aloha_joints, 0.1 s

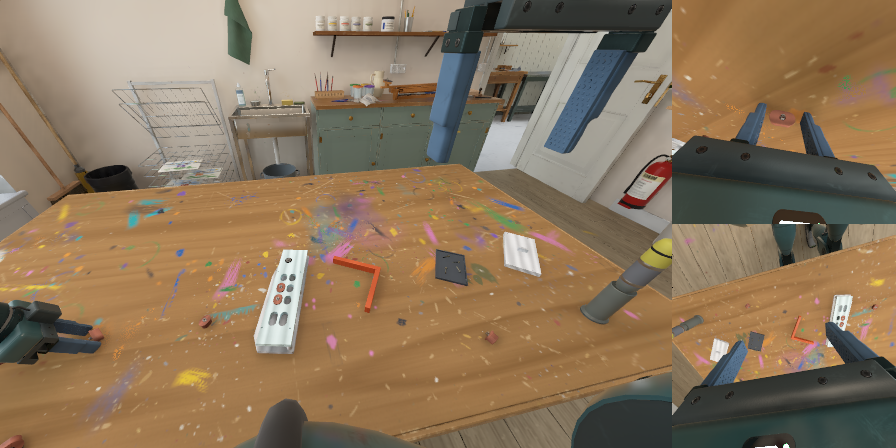R joints -9 139 52 107 -31 100 -129, 291 -196 1184, 1 0 -100, 0 100 0, 110. L joints 99 81 -121 92 -69 49 132, 449 439 775, 28 -32 -91, 73 68 -1, 49. Torso joints 305. Base. Camera 115 -16 1248, 79 -15 -60, -18 -98 0
[1.725, 1.416, -2.120, 1.603, -1.211, 0.851, 2.305, 0.45, -0.151, 2.432, 0.912, 1.869, -0.548, 1.749, -2.251, 1.00, 0.305, 0.000, 0.000, 0.000]

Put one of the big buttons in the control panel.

[1.725, 1.417, -2.119, 1.603, -1.212, 0.853, 2.306, 0.11, -0.151, 2.432, 0.912, 1.869, -0.548, 1.749, -2.251, 1.00, 0.305, 0.000, 0.000, 0.000]
